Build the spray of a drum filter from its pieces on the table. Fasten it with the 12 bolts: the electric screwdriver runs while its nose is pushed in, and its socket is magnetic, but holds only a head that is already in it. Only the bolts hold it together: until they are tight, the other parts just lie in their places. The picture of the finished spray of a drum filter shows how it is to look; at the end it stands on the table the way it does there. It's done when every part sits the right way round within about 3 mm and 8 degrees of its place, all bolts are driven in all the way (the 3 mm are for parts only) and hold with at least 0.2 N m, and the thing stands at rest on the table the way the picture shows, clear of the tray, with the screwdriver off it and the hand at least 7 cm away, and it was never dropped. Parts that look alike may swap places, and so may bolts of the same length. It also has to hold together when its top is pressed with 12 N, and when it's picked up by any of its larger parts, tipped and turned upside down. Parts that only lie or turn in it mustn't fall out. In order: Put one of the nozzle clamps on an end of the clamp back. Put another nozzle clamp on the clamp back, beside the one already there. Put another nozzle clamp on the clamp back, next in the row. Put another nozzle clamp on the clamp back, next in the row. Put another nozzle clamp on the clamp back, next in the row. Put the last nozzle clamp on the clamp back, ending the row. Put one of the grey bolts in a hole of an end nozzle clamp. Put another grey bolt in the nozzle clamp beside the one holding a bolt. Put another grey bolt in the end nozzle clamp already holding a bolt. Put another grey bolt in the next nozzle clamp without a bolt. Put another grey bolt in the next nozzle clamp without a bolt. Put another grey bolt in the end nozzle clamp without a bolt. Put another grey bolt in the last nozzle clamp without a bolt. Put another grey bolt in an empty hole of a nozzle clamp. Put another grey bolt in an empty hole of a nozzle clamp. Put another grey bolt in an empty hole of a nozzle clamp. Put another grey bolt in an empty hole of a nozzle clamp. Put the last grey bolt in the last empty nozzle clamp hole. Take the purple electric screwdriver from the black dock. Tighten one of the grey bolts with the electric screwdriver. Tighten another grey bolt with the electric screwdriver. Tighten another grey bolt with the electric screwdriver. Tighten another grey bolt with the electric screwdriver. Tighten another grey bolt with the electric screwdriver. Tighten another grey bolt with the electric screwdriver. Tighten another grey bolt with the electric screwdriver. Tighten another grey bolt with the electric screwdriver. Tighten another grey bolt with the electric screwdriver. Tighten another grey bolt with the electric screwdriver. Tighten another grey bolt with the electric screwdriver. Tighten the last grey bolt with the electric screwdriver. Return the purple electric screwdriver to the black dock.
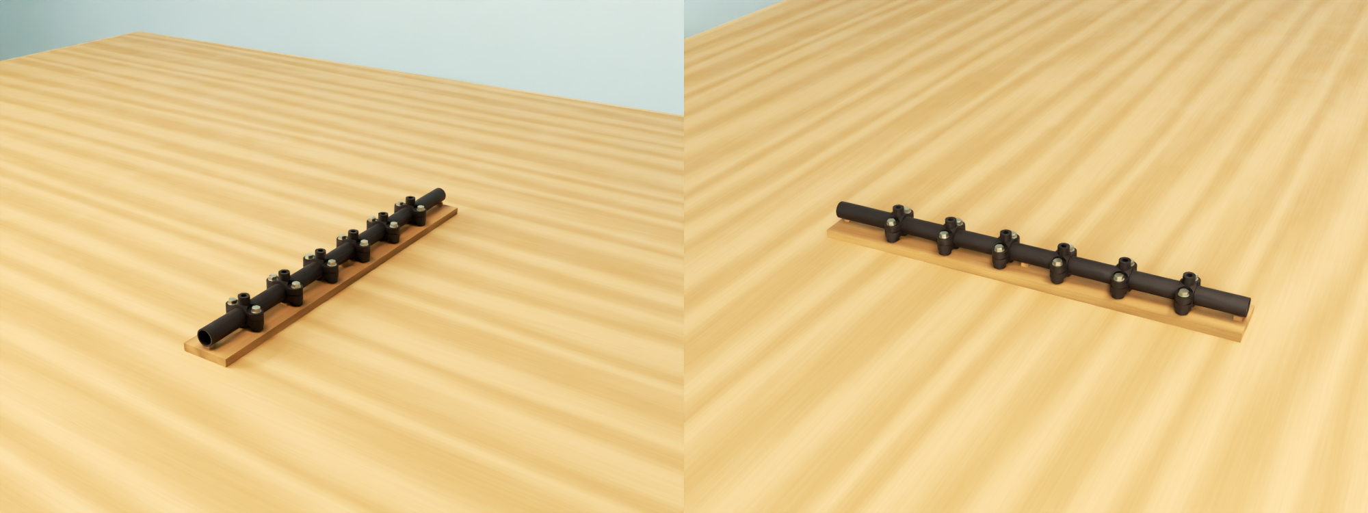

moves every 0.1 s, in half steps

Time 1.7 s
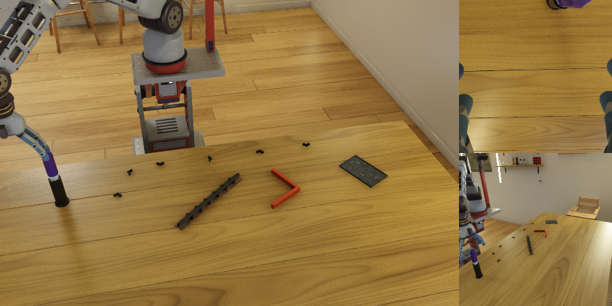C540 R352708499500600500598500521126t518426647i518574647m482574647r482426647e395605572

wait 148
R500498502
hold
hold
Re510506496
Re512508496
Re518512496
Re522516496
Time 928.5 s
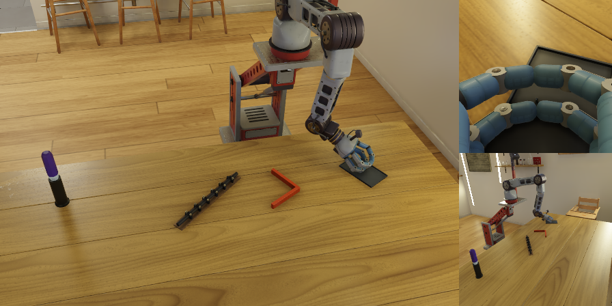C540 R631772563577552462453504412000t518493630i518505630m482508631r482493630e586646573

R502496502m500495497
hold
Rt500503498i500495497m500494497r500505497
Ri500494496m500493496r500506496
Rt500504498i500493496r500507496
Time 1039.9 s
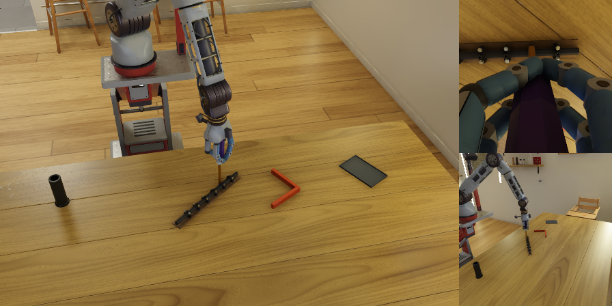C540 R494742540505600502564496577000t521500642i518509646m482504643r482494645e462598577

hold
hold
hold
R498512502
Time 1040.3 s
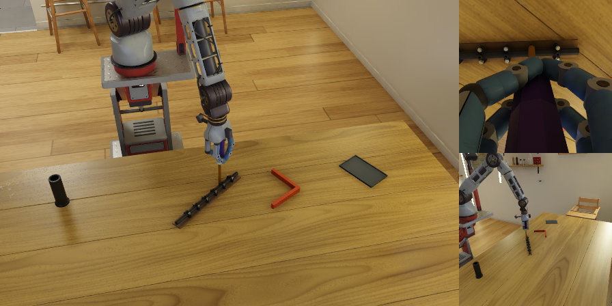C540 R494743540505600502564496577000t521500642i518509646m482504643r482494645e462598577

hold
hold
hold
R498512500
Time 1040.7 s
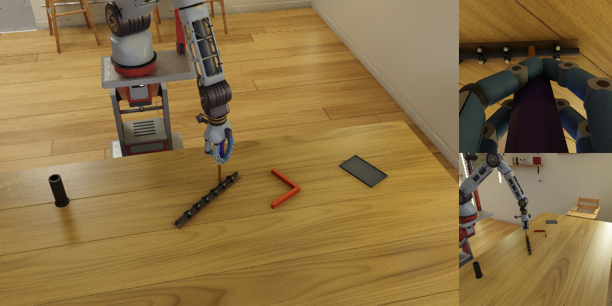C540 R494743541505600502564496577000t521500642i518509646m482504643r482494645e462599577

hold
hold
R500512502
hold
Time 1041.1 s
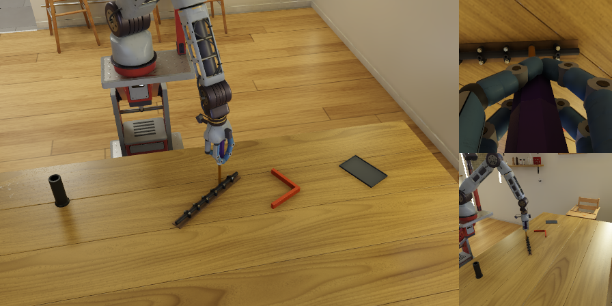C540 R494743540505600502564496577000t521500642i518509646m482504643r482494645e462599577

hold
hold
hold
hold
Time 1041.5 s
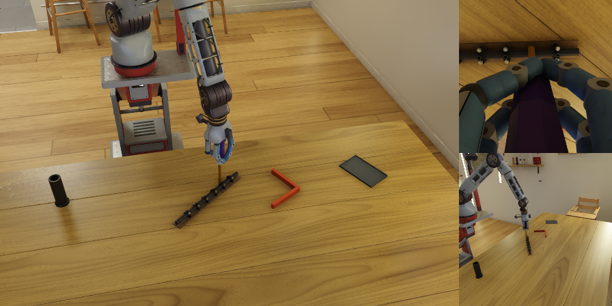C540 R494743541505600502563496577000t521500642i518509646m482504643r482495645e462599577

hold
hold
hold
R502504506496500504500
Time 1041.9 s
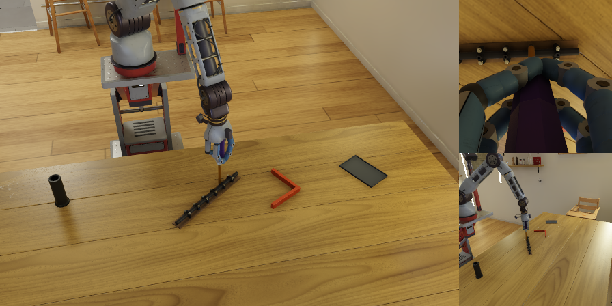C540 R494743541505600502564496577000t521500642i518509646m482504643r482495645e462599577

R508500512490500510500
R516500522482500516500
R521506528478500522500
R525510533474500523500
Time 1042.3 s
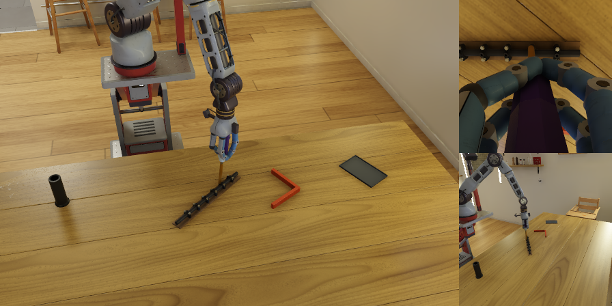C540 R498743544494599489563512577000t521500643i518509646m482504643r482494645e467598582

R527512531474500523500
R521512528478502520500
R516510522482502516500
R508506514
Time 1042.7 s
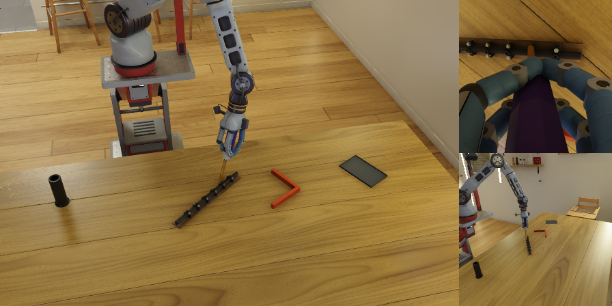C540 R501744549482595475561531573000t521500643i518509646m482504643r482494645e477600590

R502500506496500504500
R496494500502500500500
R494488498504500498500
R492480492510500494500
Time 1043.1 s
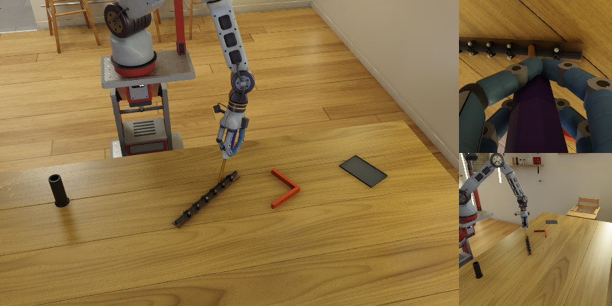C540 R501743549483595476561530573000t521500643i518509646m482504643r482494645e477599591

R490478488514500490500
R490482488518500486500
R490488492518500484500
R494492494520500482500
